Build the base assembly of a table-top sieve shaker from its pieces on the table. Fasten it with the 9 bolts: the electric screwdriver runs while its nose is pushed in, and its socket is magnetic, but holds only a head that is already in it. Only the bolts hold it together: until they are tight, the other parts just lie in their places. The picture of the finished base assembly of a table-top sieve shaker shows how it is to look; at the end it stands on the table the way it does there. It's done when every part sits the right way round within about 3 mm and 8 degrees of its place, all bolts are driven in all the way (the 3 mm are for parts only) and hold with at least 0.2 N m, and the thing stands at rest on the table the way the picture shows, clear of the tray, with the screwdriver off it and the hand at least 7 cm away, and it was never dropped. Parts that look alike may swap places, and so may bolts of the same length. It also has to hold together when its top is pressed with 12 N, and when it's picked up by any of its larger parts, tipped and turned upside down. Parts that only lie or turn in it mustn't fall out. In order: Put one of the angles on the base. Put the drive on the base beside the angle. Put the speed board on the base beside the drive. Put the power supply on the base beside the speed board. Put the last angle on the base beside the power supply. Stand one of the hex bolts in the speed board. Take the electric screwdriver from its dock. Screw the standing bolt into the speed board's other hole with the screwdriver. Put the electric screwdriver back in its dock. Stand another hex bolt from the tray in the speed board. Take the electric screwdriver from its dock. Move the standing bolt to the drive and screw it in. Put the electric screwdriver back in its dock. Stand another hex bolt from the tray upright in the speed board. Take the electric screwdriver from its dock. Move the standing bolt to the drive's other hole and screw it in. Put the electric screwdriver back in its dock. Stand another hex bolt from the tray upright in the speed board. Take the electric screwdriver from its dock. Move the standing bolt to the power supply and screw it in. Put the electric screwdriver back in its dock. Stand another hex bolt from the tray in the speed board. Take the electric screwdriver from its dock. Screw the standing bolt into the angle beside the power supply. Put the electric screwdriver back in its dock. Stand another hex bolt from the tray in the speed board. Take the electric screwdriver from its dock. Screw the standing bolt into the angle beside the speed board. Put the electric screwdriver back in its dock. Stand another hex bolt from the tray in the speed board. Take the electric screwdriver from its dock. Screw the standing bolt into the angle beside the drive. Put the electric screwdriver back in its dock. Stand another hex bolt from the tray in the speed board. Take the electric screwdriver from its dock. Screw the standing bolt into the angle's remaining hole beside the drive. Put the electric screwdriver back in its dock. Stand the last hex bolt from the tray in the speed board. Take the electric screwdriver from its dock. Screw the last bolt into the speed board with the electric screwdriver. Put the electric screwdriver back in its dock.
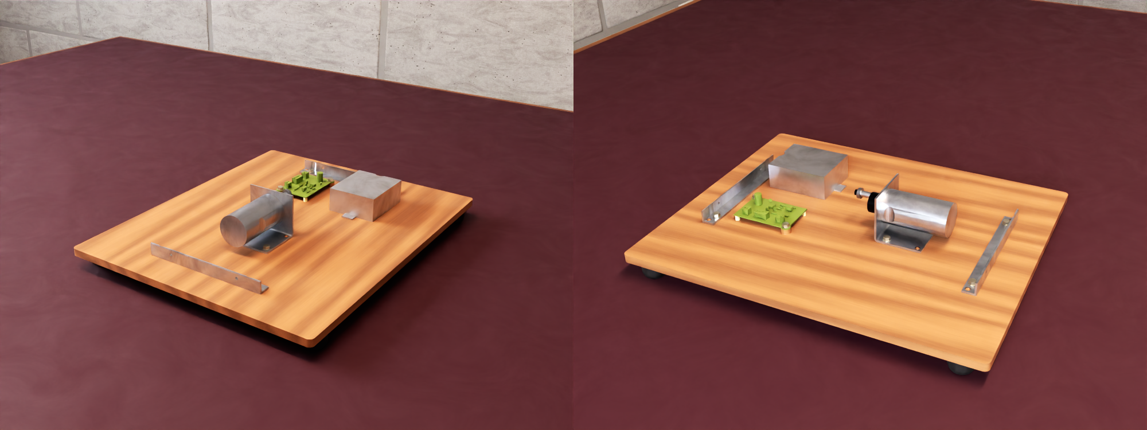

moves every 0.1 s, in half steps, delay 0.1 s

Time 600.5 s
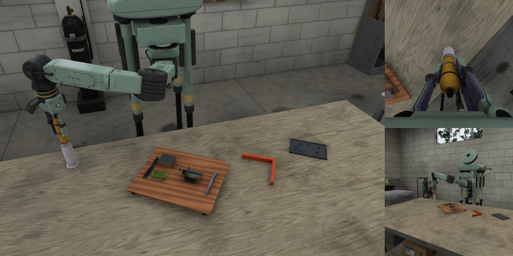C536 R378653461500600500421500561029e467605456

hold
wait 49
R500492500
R499480498
R499462498
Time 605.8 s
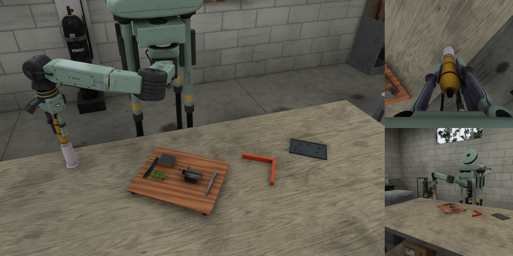C536 R378652461500600501421500561029e467604457

R500446500e494482506
R502430499
R501422497
R502422499
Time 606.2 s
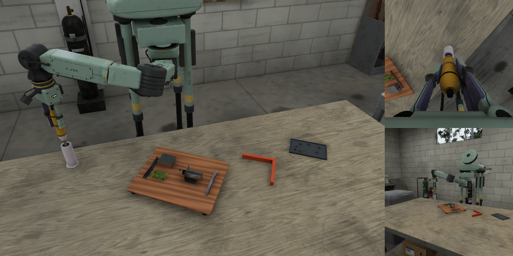C536 R378639460500600501421500561029e466599459

R509428500
R525442495
R542458490
R567478485
